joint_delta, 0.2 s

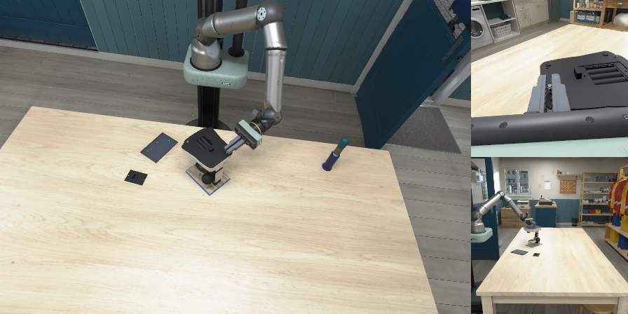R joints -56 52 -27 99 -76 60 -36, 625 161 985, 68 -70 -19, -72 -70 1, 6. Torso joints 539. Base. Camera 1219 150 1788, -57 4 -82, -7 99 9

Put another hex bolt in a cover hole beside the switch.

R501505501499500499504494
